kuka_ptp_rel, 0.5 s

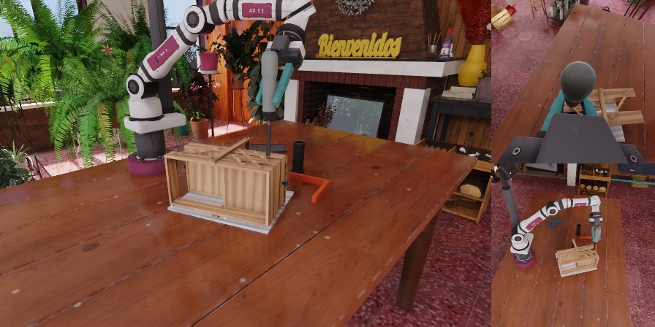R joints -21 47 47 -75 110 61, 527 34 297, 16 -62 -77, -97 -26 0, 29. Camera 954 -446 395, -67 65 -36, 69 72 -1

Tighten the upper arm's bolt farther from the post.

PTP_REL {A1 0.02, A2 0.15, A3 -1.27, A4 -0.64, A5 1.20, A6 -1.34}
GRIP(0.3)
